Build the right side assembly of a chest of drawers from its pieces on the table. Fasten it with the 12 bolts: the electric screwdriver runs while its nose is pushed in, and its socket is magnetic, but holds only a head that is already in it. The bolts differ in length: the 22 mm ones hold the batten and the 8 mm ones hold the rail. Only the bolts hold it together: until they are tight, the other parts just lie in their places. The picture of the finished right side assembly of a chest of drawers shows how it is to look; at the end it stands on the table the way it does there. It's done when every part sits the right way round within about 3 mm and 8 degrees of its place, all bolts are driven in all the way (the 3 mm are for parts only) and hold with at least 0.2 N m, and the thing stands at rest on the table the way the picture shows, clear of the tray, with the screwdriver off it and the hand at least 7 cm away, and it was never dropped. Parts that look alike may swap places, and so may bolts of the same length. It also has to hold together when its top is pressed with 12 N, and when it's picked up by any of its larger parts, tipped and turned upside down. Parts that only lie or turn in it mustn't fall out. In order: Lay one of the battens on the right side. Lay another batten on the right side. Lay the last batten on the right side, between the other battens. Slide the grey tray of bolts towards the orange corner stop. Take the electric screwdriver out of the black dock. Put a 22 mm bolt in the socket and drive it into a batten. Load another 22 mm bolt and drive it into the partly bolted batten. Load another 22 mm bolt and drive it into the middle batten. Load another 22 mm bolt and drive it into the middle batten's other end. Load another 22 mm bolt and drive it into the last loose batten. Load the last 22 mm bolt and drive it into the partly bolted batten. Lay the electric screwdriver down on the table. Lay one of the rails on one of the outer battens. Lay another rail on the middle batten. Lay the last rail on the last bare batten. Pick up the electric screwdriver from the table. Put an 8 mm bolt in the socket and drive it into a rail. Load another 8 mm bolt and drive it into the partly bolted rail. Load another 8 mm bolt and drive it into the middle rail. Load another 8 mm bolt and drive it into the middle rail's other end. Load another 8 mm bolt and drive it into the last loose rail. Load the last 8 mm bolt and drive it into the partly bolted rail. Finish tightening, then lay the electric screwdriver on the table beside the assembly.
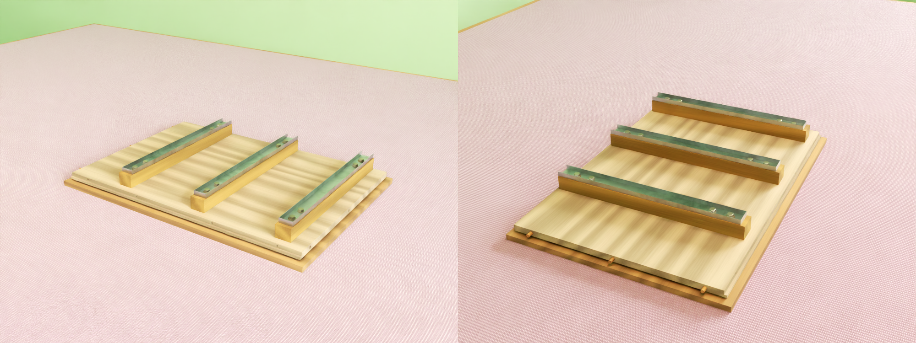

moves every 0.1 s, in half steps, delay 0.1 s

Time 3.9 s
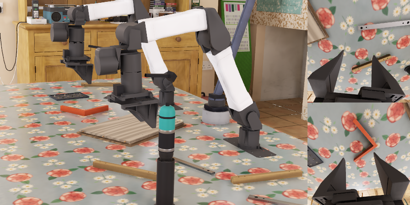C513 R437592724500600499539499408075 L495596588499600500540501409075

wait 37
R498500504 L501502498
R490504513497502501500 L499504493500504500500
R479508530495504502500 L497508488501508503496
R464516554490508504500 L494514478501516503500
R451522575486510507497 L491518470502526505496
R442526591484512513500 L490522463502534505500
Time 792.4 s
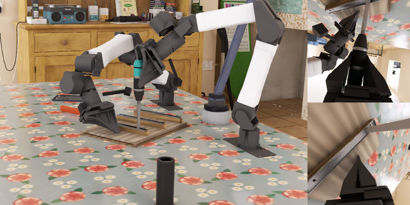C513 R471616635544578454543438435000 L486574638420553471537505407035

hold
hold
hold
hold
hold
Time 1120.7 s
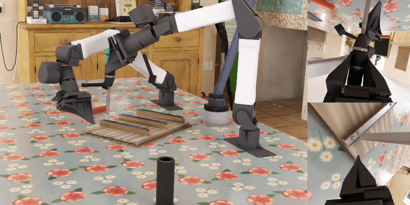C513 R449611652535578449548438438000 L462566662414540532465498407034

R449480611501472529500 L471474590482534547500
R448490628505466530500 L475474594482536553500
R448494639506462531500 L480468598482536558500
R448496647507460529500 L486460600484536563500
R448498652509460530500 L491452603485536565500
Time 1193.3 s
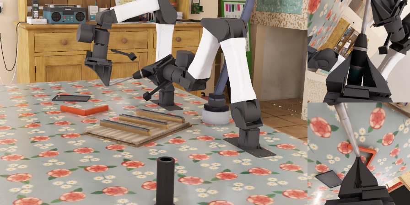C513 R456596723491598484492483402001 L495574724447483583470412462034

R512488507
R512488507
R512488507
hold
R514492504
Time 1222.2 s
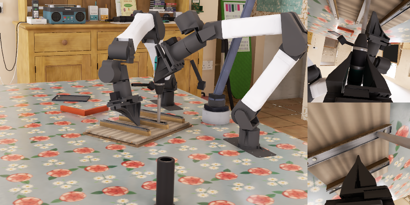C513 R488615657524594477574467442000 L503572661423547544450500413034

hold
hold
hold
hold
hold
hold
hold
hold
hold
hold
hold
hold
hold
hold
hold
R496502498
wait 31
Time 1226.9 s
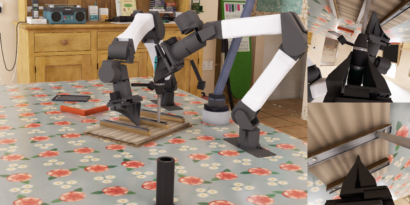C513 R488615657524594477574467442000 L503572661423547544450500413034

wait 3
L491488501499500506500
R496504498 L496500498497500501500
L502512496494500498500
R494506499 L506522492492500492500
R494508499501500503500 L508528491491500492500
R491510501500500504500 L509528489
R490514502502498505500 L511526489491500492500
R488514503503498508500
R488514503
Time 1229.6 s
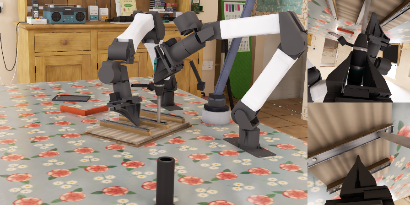C513 R487616657523595478574468441000 L503574662424549543450500413034

L508520492
hold
L505520493492500492500
hold
hold
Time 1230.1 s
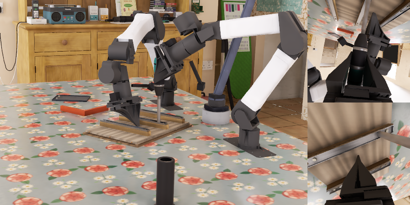C513 R487616657523595478574468441000 L503574662424549543450500413034

hold
hold
L505518493
hold
hold
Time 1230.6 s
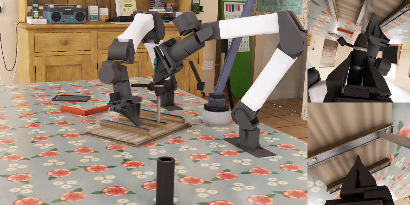C513 R487616657523595478574468441000 L503574662424549543451500413034

hold
L507516494
hold
L509518495
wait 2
L508518492
hold
L508520492492500492500
hold
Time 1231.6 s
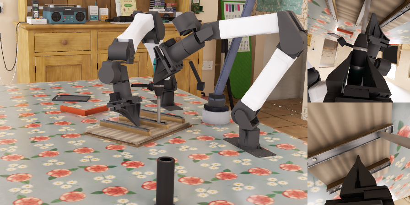C513 R487616657523595478574468441000 L503574662424550543451500413034

hold
L508522491491500492500
L511524489
L513526490
L514526488491500492500
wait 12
L513524490
L512520492492500492500
L507500494497500501500
L499480497502500510500
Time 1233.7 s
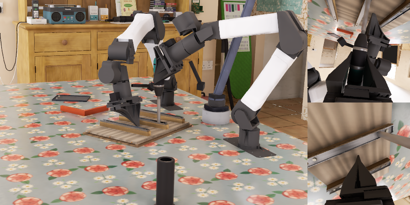C513 R487616657523595478574468441000 L503574662424550543451500413034

L493464501506500516500
L487456505509500519500
L483450508
L483450510
L483454510
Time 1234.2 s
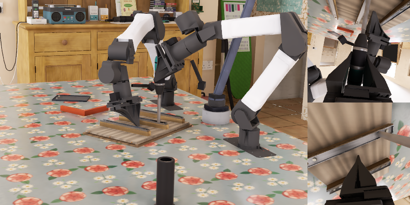C513 R487616657523595478574468441000 L503572662423547543451499413034

L486460507
hold
L490472504
hold
hold
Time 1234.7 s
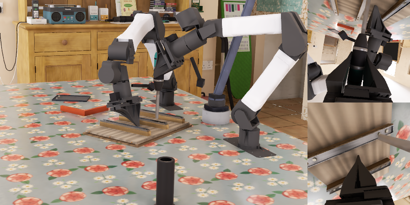C513 R487616657523595478574468441000 L503569662422544544451499413034

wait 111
R493508501 L491480505503500508500
R496504500499500502500 L495488502502500505500
R498496499 L496490500501500503500
R493484501 L489478500504498506500
R487472505499504502500 L483464504504500510500
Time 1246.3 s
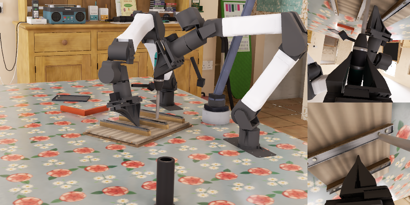C513 R487616657524595478574468441000 L503569662422545544451499413034

R472460510501510503500 L481452514506502516500
R455458518504518500500 L477444523505508519500
R431472529509528499500 L469438537504512526500
R411488540512538497500 L458436547502516531500
R396502549514546497500 L452444558502520536500
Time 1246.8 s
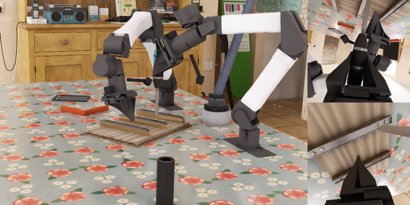C513 R481611657521594475571467437000 L502566663422544544450498414034

R388508554515550495500 L447450562501522539500
R388508559514554497500 L444452565499524543500
R390506564512554497500 L443452567498524547500
R396504571512554497500 L444454570497524549500
R400506572513554495500 L447452573499524549500
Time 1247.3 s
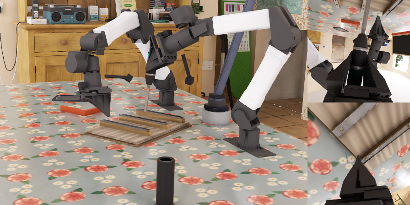C513 R460611667516596475548470417000 L496565672423538552441488420034

R401506575511554494500 L451450575500524552500
R406506577511554494500 L455446576500524552500
R416504580511554494500 L459446576501522553500
R423502578511554494500 L463444576501522553500
R429502576512556492500 L466444575501520553500
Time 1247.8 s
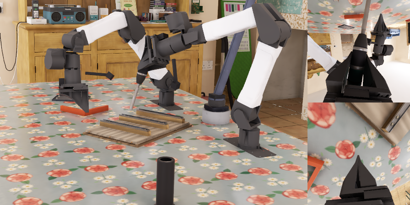C513 R440611681510596475517474405000 L490567684425529560433472431034

R431502575512556492500 L469444574503520555500
R436502575512556492500 L474442572503520555500
R442502575512556492500 L477444569504520556500
R444502576512556492500 L483442566504518556500
R444504576512556492500 L487442566504518556500
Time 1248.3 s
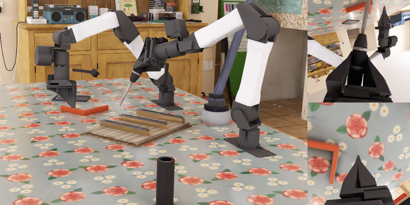C513 R427611696505597477485479404000 L487568696429518568432456441034

R443504578512556492500 L492442566506516557500
R445504579512556492500 L495442563506516557500
R448504580511558489500 L498444562508516558500
R452502582511558489500 L504444558508514558500
R457502586511558489500 L509440556510514559500
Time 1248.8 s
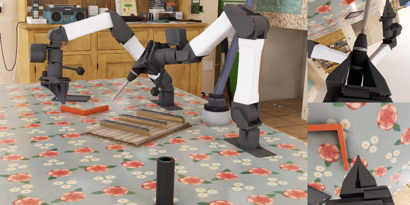C513 R416611710501598481453484413000 L486569707434508575437440451034

R460500589511556489500 L512436553512514559500
R463500593510556491500 L516434548512512559500
R464500595510556491514 L520434545514512560500
R467502599510556491506 L526434541514510560500
R468504601510556491500 L530436537514510558500
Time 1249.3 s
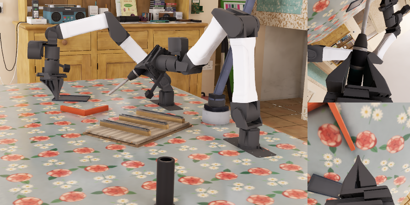C513 R407611727500599485426490433006 L489571716441497580447427458034

R472506601512556492495 L535434535514510558500
R478510604513558490506 L536436528515508556500
R483512606513558490500 L533438520517504553500
R486514609512558492504 L526442511515500547500
R491512609512556492500 L517446505515496541500
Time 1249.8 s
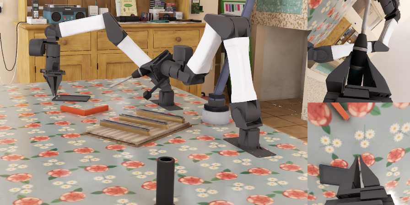C513 R401611746499600491408495461006 L495572724448486584461416462034

R491510607511554494500 L508452497513494531500
R491512603512552492500 L499464493510492524500
R491514594511548494500 L494472489506490516500
R495522574509540495500 L491474490506490511500
R498526551508530497505 L493472491
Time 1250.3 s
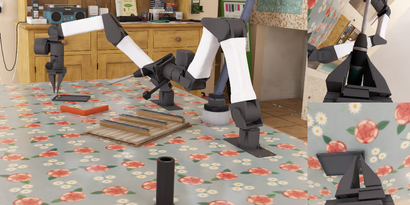C513 R399612766500600497400499492010 L496573725449481584469413462034

R499524528
R494520515504510500497
L498470495
hold
hold
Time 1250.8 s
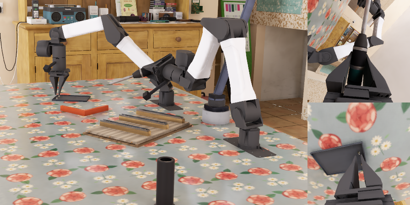C513 R399616772502600499400502504012 L495573725447482583470412462034

R497504503
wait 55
R497504501
R496504494
R496506490
R495510491
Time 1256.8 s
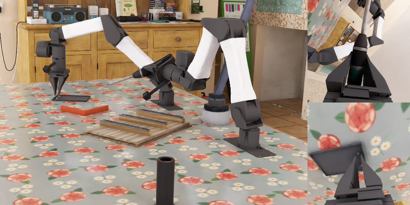C513 R399616772501600499400501504012 L495573724447482583470412462034

R498514495
R497518501
R497518501
R495514502
hold
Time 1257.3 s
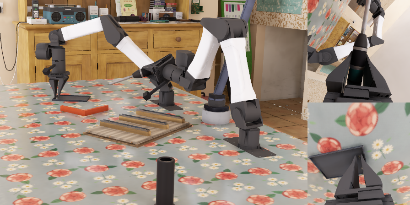C513 R399618770502600499400502504012 L495573724447482583470412462034

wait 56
R497506503
hold
hold
hold
hold
hold
hold
hold
hold
hold
hold
hold
hold
hold
hold
hold
R497502503
R497500501
hold
R497500501502502501497
hold
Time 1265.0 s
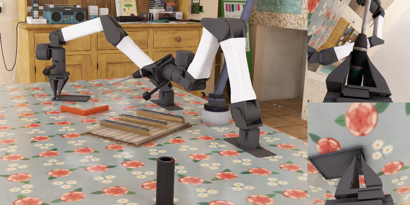C513 R399619770502600499400502504012 L495573724447482583470412462034

R499500502501502498497
hold
hold
R504504502501500498500
hold
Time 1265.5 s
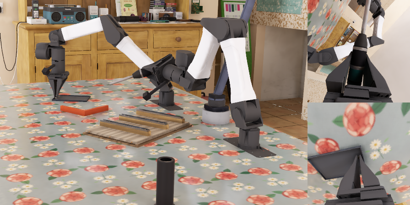C513 R398618771501600499400501505006 L495573724447482583470412462034

R504504500501500498509
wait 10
R502502501
R504500500
R509500499
R512500503
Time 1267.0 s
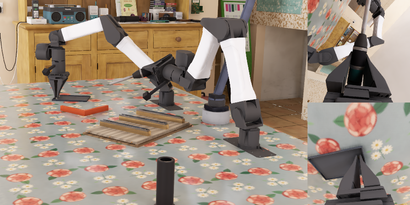C513 R399619770501600499400501504006 L495573724447482583470412462034

R517500507
R517500507
R516500504502500496514
R514500504502500496506
R510500502
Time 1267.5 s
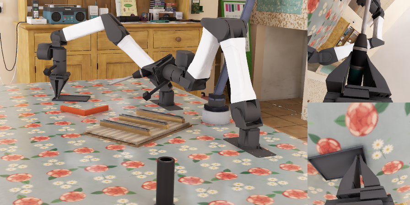C513 R400619771500600499400500505006 L495574724447482583470412462034

R503500503503500499497
hold
hold
R506498502501500498497
R506496502
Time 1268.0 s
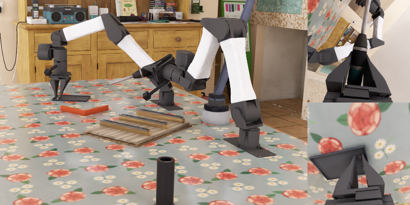C513 R401619771501600500400501505017 L495574724447482583470412462034

R506490501500500500497
R509490499
R506490501
hold
hold
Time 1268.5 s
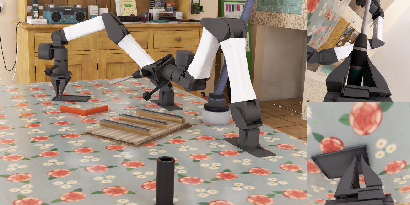C513 R401618771501600499400501505011 L495574724447482583470412462034

hold
hold
hold
hold
hold
hold
hold
hold
hold
hold
hold
hold
hold
hold
hold
hold
hold
hold
R502496501
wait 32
R501496498500498500500
R502496496501496498500
R500494500501488498500
R502492505500482500500
R504496510499470497500
R507498509499460497500
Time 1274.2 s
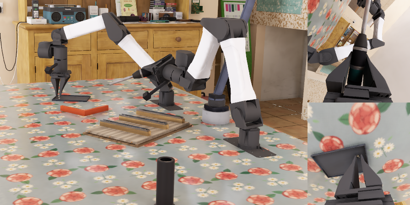C513 R401617771500600500400500503011 L495574725447482583470412462034

R507500509499456497500
R510502507497456497500
R510504507498464495500
hold
hold
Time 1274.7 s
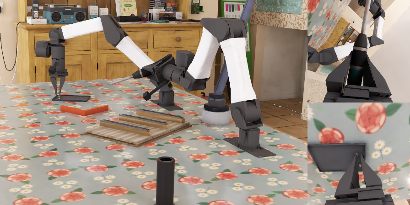C513 R400617773500600500402500482011 L495574725447482583470412462034

R511504500499490497500
hold
hold
hold
R497496501
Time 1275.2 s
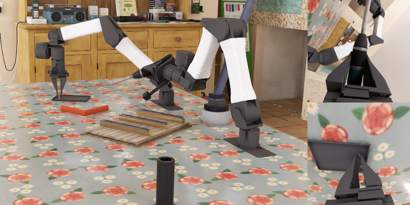C513 R402617773502600499403502476011 L495574724447482583470412462034

hold
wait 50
R498500504
R497502507
R494504508
R494506508
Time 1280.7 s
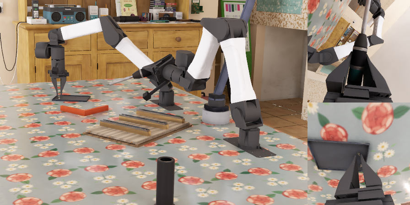C513 R401617773502600499403501475011 L495574724447482583470412462034

R498512506
R501516503
R502516501
R500514500
hold
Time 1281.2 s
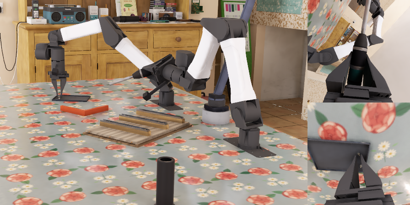C513 R401619774502600499403502475011 L495574725447482583470412462034

hold
hold
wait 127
R497500501
hold
hold
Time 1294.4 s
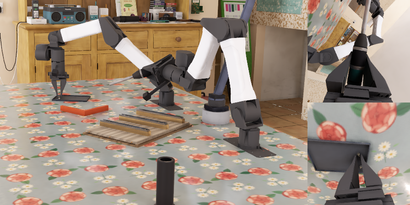C513 R401620774502600499403501475011 L495574725447482583470412462034

R497500501500498500497
hold
R500502500498498499497
hold
hold
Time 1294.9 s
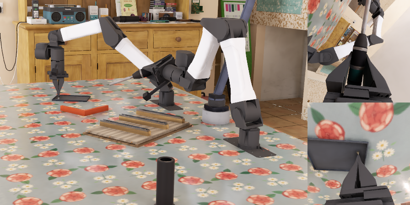C513 R400619774501600499403501475000 L495574725447482583470412462034

hold
R500500500500500500500 L500500500500500500500
hold
hold
hold
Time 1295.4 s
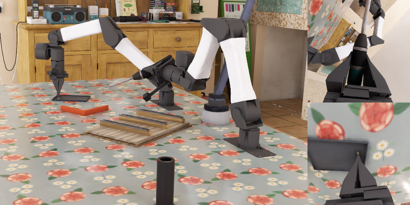C513 R400619774501600499403500475000 L495576725447485583469412464034

hold
hold
hold
hold
hold
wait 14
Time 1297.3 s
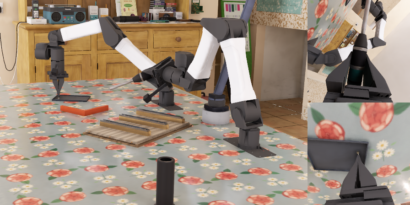C513 R400619774501600499403500475000 L495577725447487584467412466034

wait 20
R501498498
R500494496500498500508
R501488492
R503480493499496502505
R508480492500496500500
R508480491500494500500
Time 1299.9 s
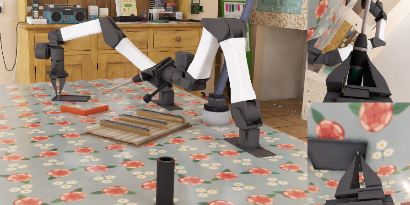C513 R400618774500600499403500475011 L495577725447488584467412466034

R510486491
R509492493
hold
R503494497498498499504
hold
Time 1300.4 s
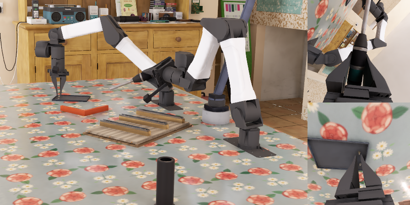C513 R401616773500600499404500473011 L495577725447488584467412466034

R503494497498498499497
R503496497
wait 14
R501500498
R500502500500500500500
R500504500
R500504500501500498500
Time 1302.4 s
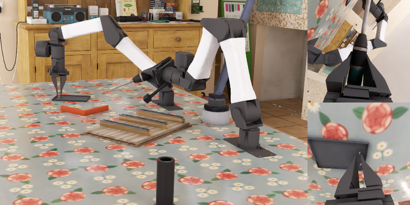C513 R401616773501600499404501473012 L495577725447488584467412466034

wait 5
L501458498512500512500
L503440497517500516500
L504430495520498519500
L504428495
hold
hold
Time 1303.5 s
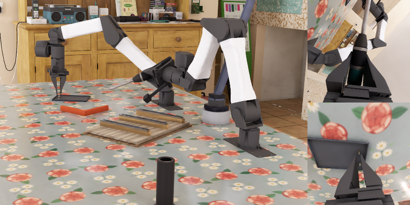C513 R401616773501600499404500473012 L495577725447487584468412465034

hold
L502442494517498516500
hold
L502444494
hold
hold
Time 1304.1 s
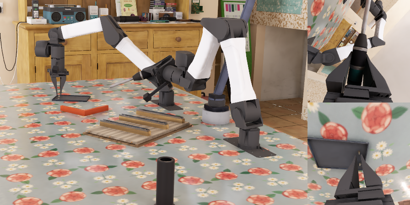C513 R401616773501600499404500473012 L496575725447485583469412464034

hold
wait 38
R502500501500502500500 L504446495515500515500
R503496503500506500500 L512440498516504518500
R501492507500512500500 L516432498519506521500
R497488507501520503500 L518426499521506522500
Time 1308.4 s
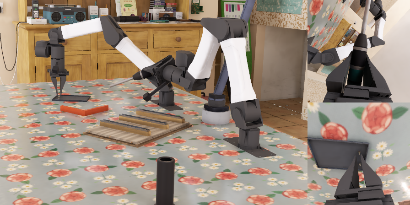C513 R401616773501600499404501473012 L496575725447484583469412464034

R495488507501526503500 L512430497
R496492505501526503500 L503448493514498517500
R494498504501524503500 L496464490508494512500
R493502501 L493470491507492509500
R491502501501512503500 L493470491
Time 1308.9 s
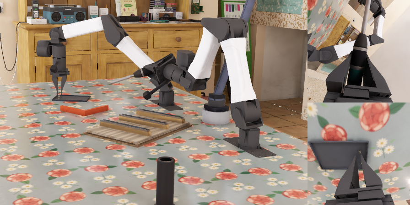C513 R402616773501600499401501484012 L496573725449481584471412462034

hold
hold
hold
hold
hold
